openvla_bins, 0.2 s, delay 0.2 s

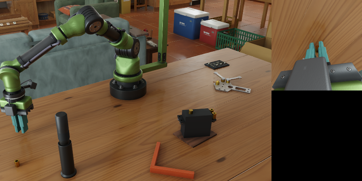R -407 134 1077, 0 89 46, -98 -10 19, 13. Camera 647, 0 -89 -46

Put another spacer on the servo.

162 122 123 127 142 136 0
